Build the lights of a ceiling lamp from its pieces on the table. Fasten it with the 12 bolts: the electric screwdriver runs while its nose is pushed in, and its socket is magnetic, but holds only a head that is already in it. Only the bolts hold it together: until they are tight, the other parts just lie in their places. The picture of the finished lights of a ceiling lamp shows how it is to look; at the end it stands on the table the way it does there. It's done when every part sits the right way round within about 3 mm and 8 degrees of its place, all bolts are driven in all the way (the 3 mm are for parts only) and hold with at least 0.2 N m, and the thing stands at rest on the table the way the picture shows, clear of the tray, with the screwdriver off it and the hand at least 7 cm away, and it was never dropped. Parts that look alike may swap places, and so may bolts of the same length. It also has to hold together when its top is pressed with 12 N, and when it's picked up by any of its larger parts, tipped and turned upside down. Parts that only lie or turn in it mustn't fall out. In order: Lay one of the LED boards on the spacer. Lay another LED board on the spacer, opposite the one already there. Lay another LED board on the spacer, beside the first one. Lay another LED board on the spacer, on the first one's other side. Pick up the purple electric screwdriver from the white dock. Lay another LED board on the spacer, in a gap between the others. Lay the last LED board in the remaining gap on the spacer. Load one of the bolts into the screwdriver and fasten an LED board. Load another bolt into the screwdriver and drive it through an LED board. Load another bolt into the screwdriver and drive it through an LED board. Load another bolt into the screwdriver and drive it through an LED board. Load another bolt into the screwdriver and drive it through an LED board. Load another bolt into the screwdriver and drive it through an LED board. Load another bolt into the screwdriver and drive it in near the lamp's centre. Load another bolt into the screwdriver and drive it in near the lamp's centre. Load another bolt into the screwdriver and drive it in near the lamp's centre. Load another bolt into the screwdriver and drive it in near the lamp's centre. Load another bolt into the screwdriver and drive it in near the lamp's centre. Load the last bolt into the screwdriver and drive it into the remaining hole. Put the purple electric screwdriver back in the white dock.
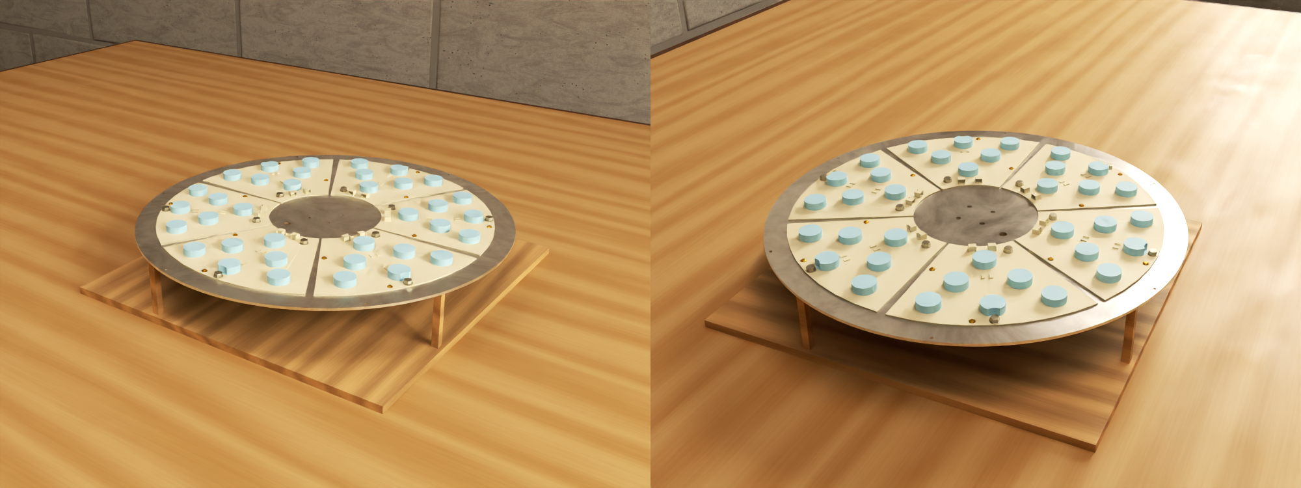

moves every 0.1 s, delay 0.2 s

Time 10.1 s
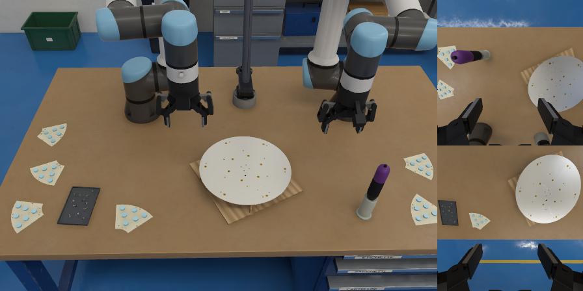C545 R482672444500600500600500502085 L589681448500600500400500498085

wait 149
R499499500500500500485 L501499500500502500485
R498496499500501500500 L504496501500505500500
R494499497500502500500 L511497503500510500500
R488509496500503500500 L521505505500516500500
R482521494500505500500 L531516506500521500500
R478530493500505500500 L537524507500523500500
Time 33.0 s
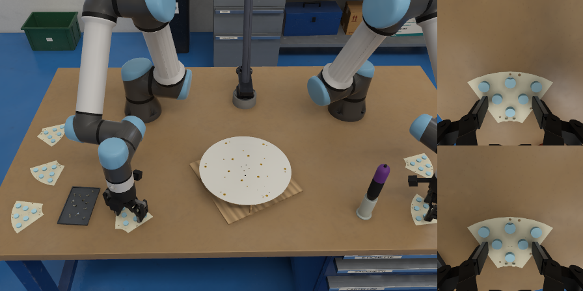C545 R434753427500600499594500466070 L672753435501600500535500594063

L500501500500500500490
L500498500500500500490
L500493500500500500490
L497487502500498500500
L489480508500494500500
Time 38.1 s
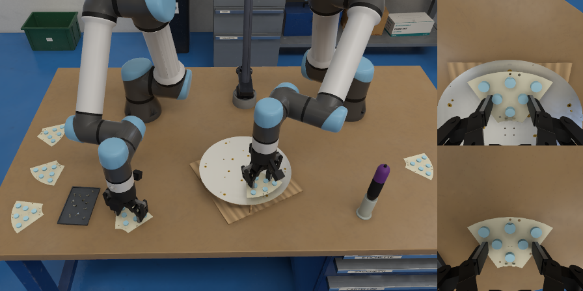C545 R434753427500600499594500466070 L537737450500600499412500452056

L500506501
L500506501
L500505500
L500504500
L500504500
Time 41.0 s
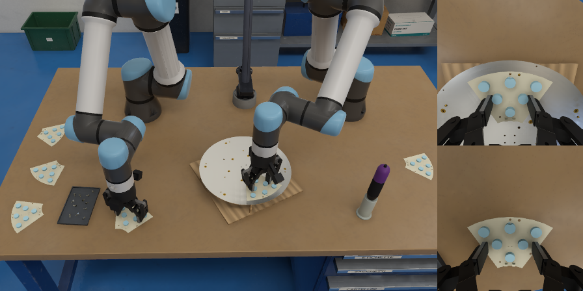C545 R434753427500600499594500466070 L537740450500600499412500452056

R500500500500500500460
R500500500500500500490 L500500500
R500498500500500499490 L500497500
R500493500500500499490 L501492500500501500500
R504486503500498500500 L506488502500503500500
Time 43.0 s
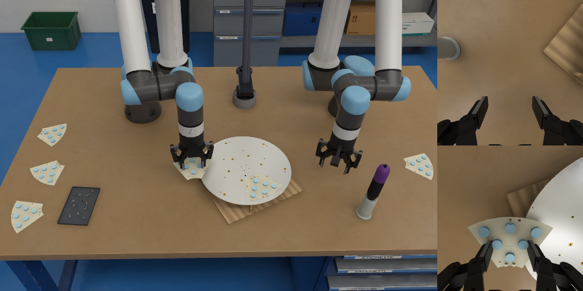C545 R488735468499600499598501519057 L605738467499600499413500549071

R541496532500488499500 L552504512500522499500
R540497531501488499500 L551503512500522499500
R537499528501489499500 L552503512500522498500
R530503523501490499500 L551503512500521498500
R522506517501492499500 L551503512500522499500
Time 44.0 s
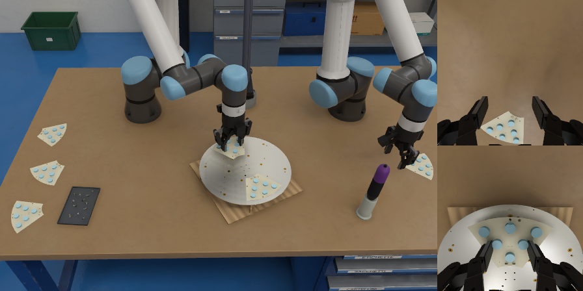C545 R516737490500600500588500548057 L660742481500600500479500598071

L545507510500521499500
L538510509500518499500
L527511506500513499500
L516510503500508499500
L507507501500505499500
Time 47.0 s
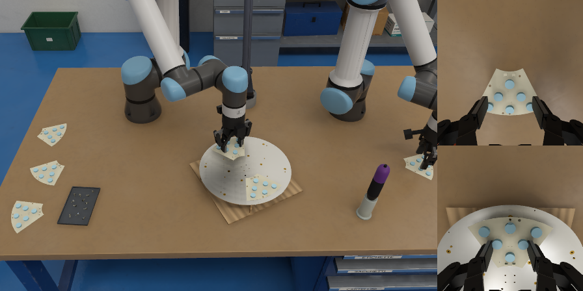C545 R516738490500600500588500548057 L684750486500600500518500598071

R500504500 L501506500500500499500
R500503500 L500505500
R500502500 L500504500
L500503500
R500501500 L500502500
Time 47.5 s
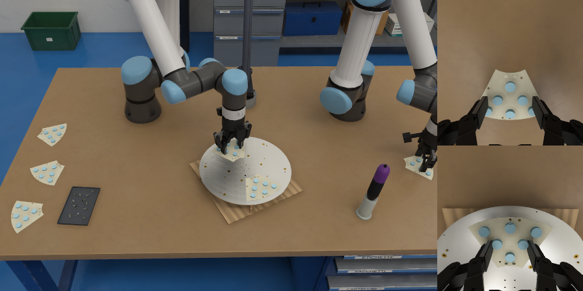C545 R516740490500600500588500548057 L684753486501600501517499598071

hold
hold
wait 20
R500501500500500499514 L500500500500500500460
L500500500500500500460
L500500500500500500460
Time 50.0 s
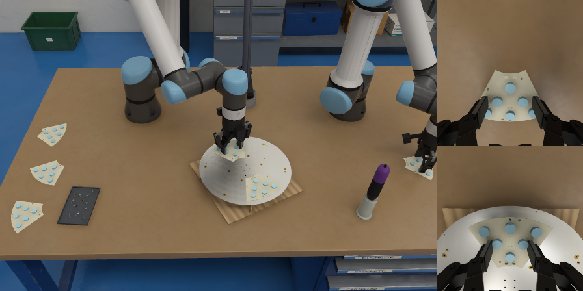C545 R516740490500600499588500548057 L684753486501600501517499598070

R500500500501500500500 L500500500500500500490
R500499500 L500499500500500500490
R500495500 L500495500500500500490
R497490500500501500500 L498490500
R487488499500502500500 L489486499
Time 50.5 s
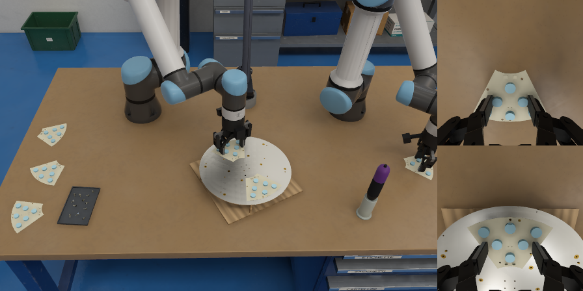C545 R516740490500600500588500548071 L684753486501600501517499598056

R476489497500504500500 L478484498500499500500
R464493496500507500500 L466486496
R454497496500508500500 L456489494500499501500
R449499496500509501500 L451492494500498501500
R448501495500510501500 L449493494
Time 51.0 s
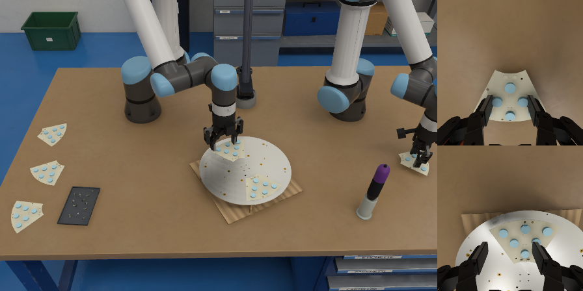C545 R503735488501600500591499541071 L672746485502600500516499599056

R448503495500511501500 L449494494500499501500
R449503496500510501500 L450494493500498501500
R449503496500510501500 L450494493
R448503495500510501500 L449494493500499501500
R448504495500510501500 L449495494500498502500
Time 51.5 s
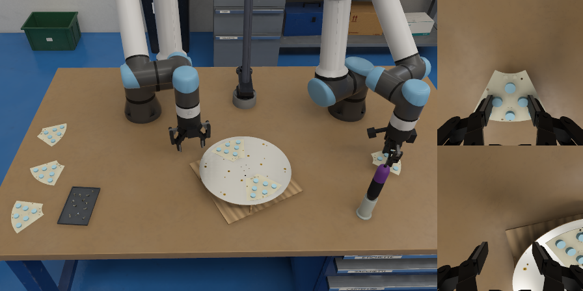C545 R475736486501600500597499523071 L645742481502600501513499599056

R449504495500510502500 L450495494
R449503495500510502500 L451495493500499501500
R448503495500511501500 L450495493500498501500
R449503495500511501500 L451495493
R448503495500510501500 L449495493499499502500
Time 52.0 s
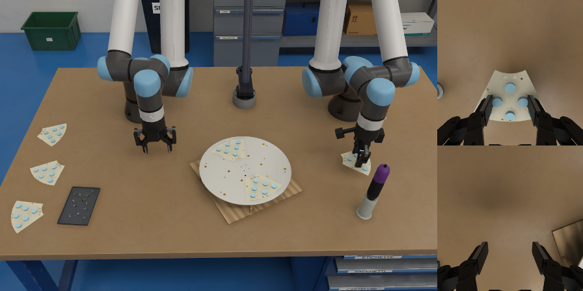C545 R446738483501600500600499504071 L617739478502600501510499599056

R448504495500510501500 L450494494500498502500
R448504496501510502500 L449494494500498501500
R447504495501510502500 L448494494
R447503494500510501500 L449495494500499501500
R447503495500511501500 L450495493500498502500
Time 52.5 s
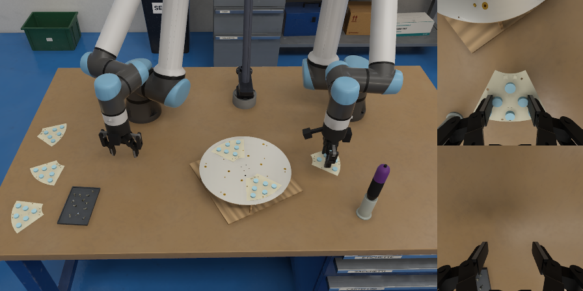C545 R418740481501600500599499484071 L589736474502600500507500600056

R448504496500511501500 L450495493
R448504495500510501500 L450496493500499501500
R448503494500510501500 L453499493500498501500
R448503494500510501500 L460502494
R449504494500510501500 L468505496500499501500
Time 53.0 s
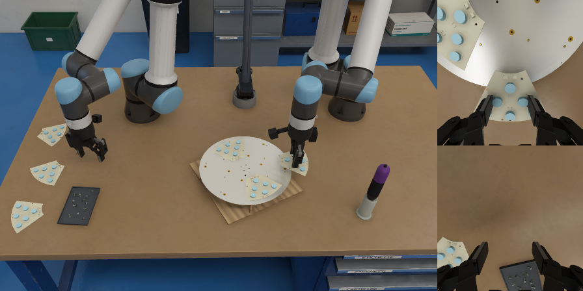C545 R389741478501600500594499465071 L562733471501600500504500600056

R449506495500510501500 L480508497
R451508495500510501500 L491509498
R458509495500509501500
R468510496500507501500
R481510498500505501500
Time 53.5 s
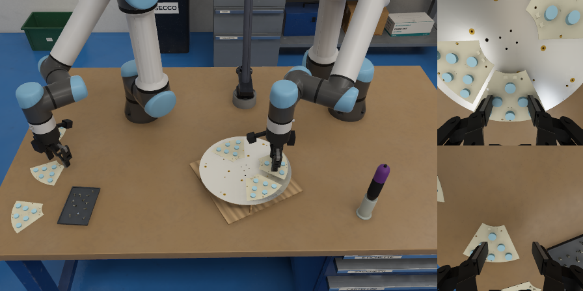C545 R362745475501600500585499448071 L549736470500600500503500600056

R491509500
hold
R500501499499500501500
R500500499
R500500500
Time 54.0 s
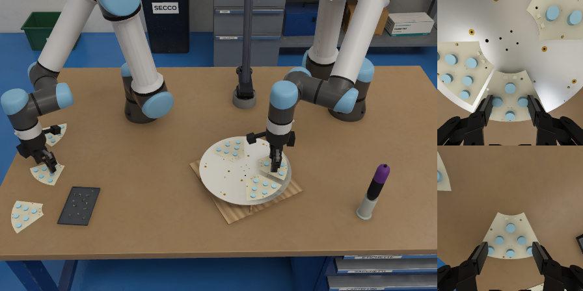C545 R354748475501600500582499443071 L550736470500600500503500600056

hold
hold
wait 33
R500503500 L499503499
R501505501501500501500 L499505499500499500500
R501507501 L499506499
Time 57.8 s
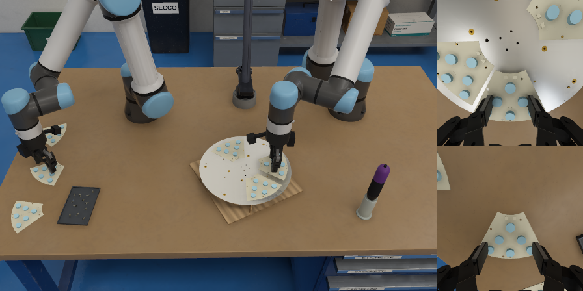C545 R355749475500600500582499443071 L549737469500600500503500600056

R501507500 L499505499
R501507501 L499505499
R500505500 L500505500
R500504500 L500504500
R500503500 L500502500
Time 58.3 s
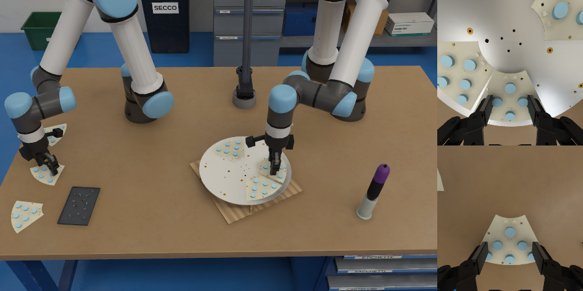C545 R355752475500600500582501443071 L549740469500600500502500600056

hold
L500501500
hold
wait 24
R500500500500501500460 L500501500499500500515
R500500500500501500460 L500501500499500500514
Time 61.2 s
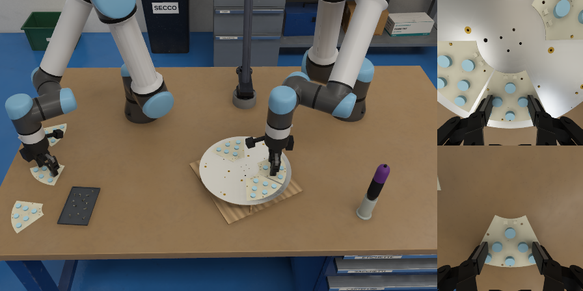C545 R355753475500600500582501443071 L549740469500600501502499600056

R500500500500500500460
R500501500500500500490
R500499500500500500490 L500498500
R500494500500500500490 L500493500
R504489500 L503486498500498500500
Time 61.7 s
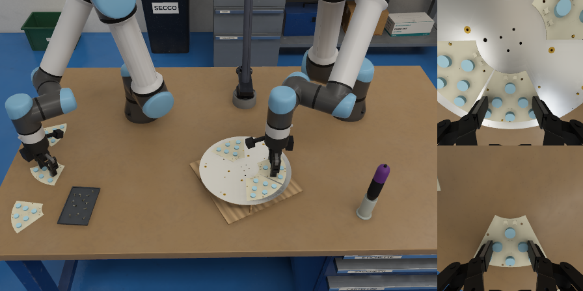C545 R355753475500600500582501442057 L549741469500600500502500600071

R513487498 L510477495500493500500
R524486496 L518470491500488500492
R537487494500499500500 L526466487500482500500
R546490492 L532465484501476500500
R550492492 L536465483501473500500
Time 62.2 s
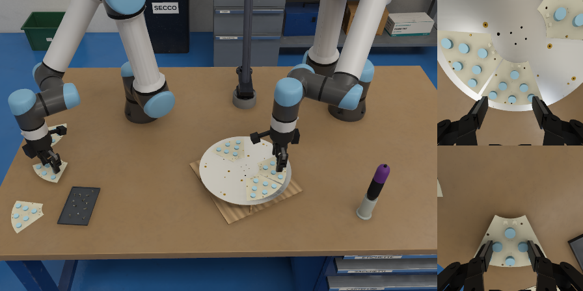C545 R363747474499600500582501442057 L555729466500600499488501599062

R550494492 L537467482500472499500
R551495492500499499500 L537467481500472499500
R551495493 L538468481500473500500
R551495493 L538470481500473500500
R551495492 L538472480501473499500
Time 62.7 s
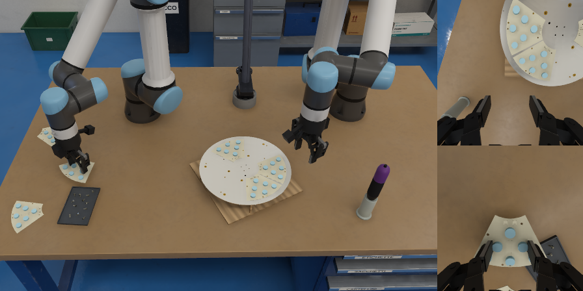C545 R391743469499600500583501444057 L575710456500600499441500580063

R551495492500499499500 L540473479501472499500
R550495491 L541475480501472499500
R551495491 L543478479500472499500
R551496492 L544482478500473499500
R550495491 L544486478500473499500
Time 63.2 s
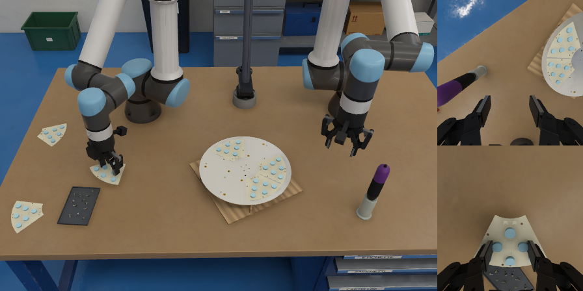C545 R419740465499600500583501444057 L597695446500600499408500539063

R551495491499499499500 L543491478500473500500
R551495492 L537500482500476500500
R551495492500499499500 L528507486500480499500
R550496492 L516510492500486499500
R549496492 L507509497500493499500
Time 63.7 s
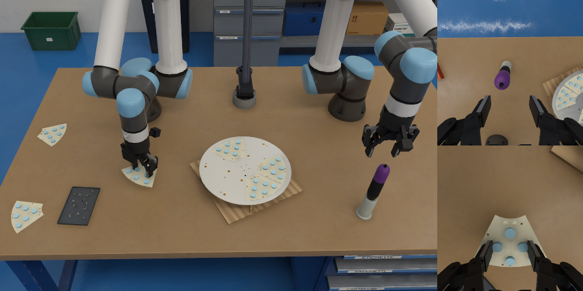C545 R447738461498600500583501445057 L619691435500600500400500491063

R550496491 L502505499500497499500
R551496491499499498500
R552496491 L499500500
R551496491500499499500
R551497491
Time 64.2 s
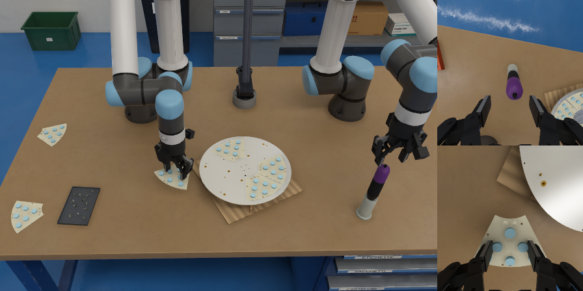C545 R475735457499600499584501446057 L622694433501600500402501480063

R551497492
R552498491
R549499491
R540503493500499499500
R531505494
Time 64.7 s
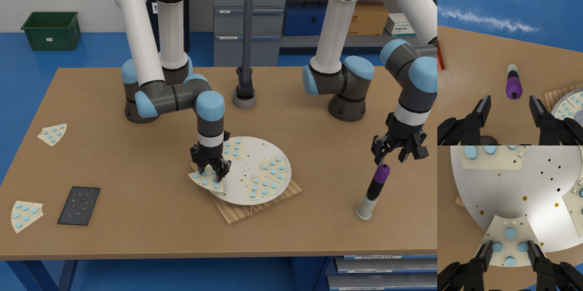C545 R503734452499600500584501446057 L622694433501600500402501480063

R518508496
R508508497
R503505498
hold
hold
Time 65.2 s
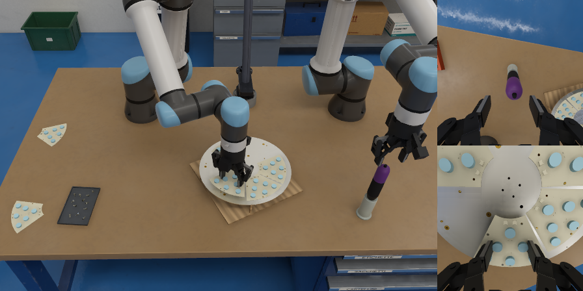C545 R515737450499600500585500447057 L622694433501600500402501480063

hold
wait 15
R500501500 L499502500
R499503500 L498506499500500501500
R499504500 L498509499
R499505500 L498510499
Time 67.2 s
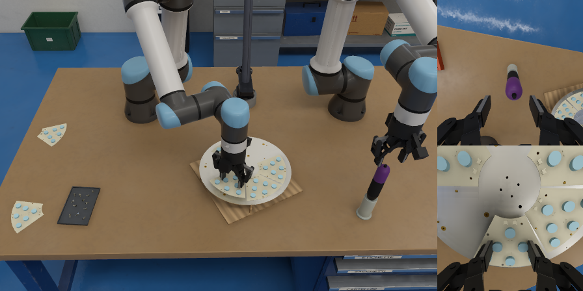C545 R515737450500600500585500447057 L622695433501600500402501480063

R500505500 L497511499500500501500
R500505500 L498511499
R500504500 L499511500
L498511500
R500501500 L498511500501500500500
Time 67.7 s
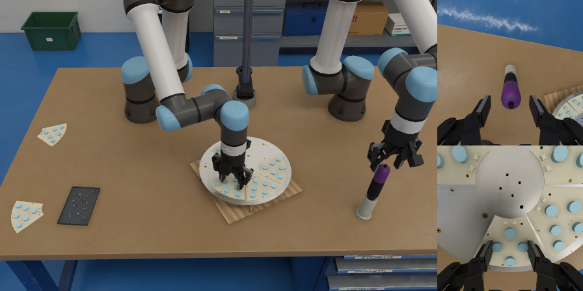C545 R514740450500600500585500447057 L621701433500600500402500480063

L499511500
L500510500
L500509500
L500507500
L500506500
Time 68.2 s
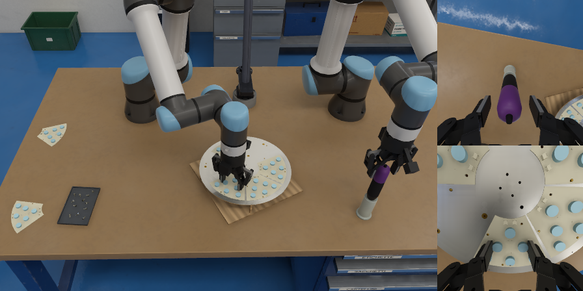C545 R514740450500600500585500447057 L620707433500600501402500480063

L500505500
L500504500
L500502500
hold
hold
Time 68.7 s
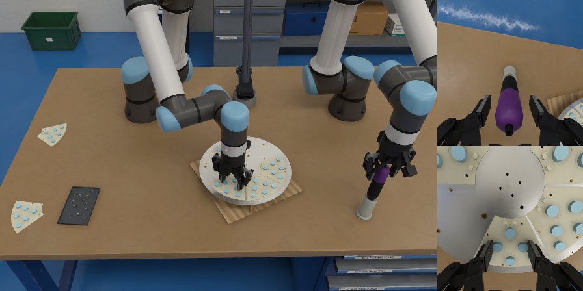C545 R514740450500600500585500447057 L620709433500600501402500480063

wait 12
R500501500499500500515 L500500500500500500460
R500501500499500500514 L500500500500500500460
L500500500500500500460
R500500500 L500501500500500500490
L500501500500500500490
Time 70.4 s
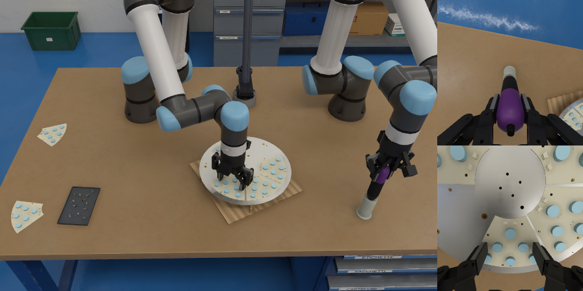C545 R514740450499600499585500447071 L620709432500600501402500480035

R500496500 L500501500500500500490
R499492500
R492489499500497500500
R481488497501493500500
R468490495501488500500
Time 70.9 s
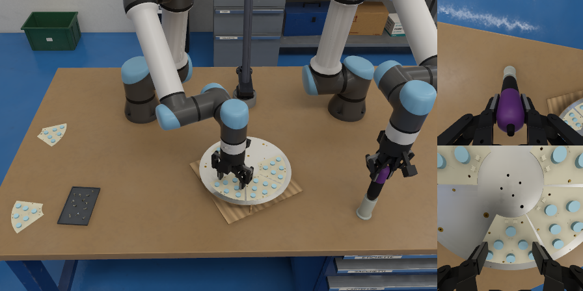C545 R513737450499600499586500449071 L620709432500600501402500480035

R457495494500483500500
R451499494500479500500
R448500494500478500500
R448502494500478500500
R448503494500477501500
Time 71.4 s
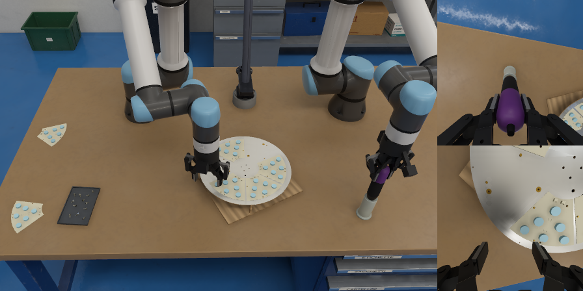C545 R490735447501600499598499480071 L620709433499600501402500480035

R448504493500477501500
R449504493500478501500
R449504493500478501500
R448504493500477501500
R448504493500477501500
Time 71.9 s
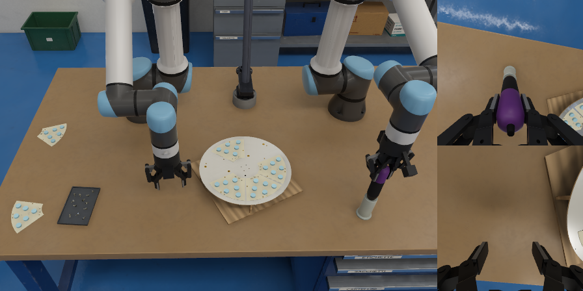C545 R461737443501600500597499523071 L620709432500600501402500480035

R449503493500478501500
R449503493500478501500
R448503493500477501500
R448503493500477501500
R449503493499477501500
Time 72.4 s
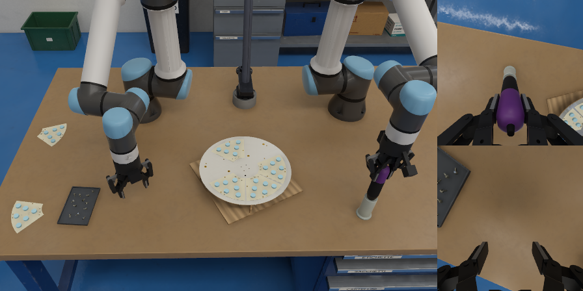C545 R432739440501600500578499562071 L620709432500600501402500480035

R449503493499477501500
R450503494500478501500
R450504494500478501500
R449503493500477501500
R449503493500477501500
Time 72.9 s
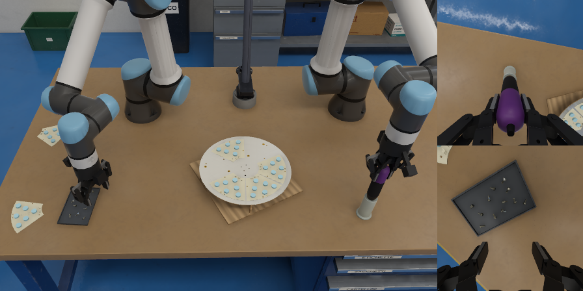C545 R404740437501600500544500590071 L620709432500600501402500480035

R447503493500477501500
R447504493500477501500
R448504493500478501500
R450505494500478500500
R449506494500477500500
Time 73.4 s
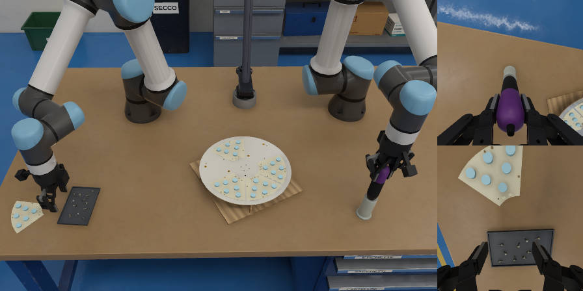C545 R375742433500600501502499600071 L620709432499600501402500480035

R455508495500479501500
R462510495499482501500
R475510496499487501500
R486510498500492501500
R495506499500496501500
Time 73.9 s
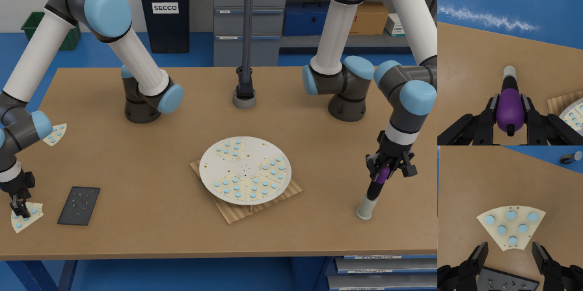C545 R353747430500600501466499594071 L620709432499600501402500480035

R499503500
hold
hold
hold
R500500500
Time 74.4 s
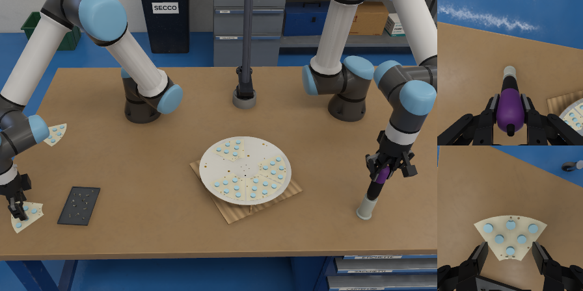C545 R351748430499600501463499593071 L620709432500600501402500480035

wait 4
R500501500
R501503500
R501505501499501500500
R501506501
R501506501
R501505500
R500505500
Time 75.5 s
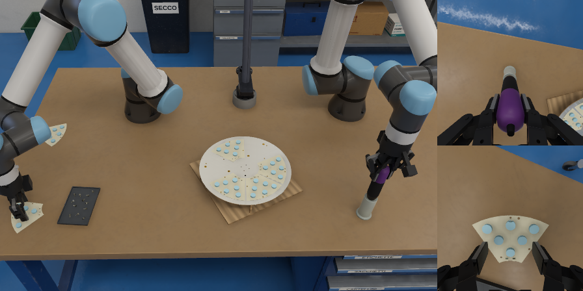C545 R352751430499600500464500593071 L620709432500600501402500480035

R500504501
R500503501
R500502500
hold
hold
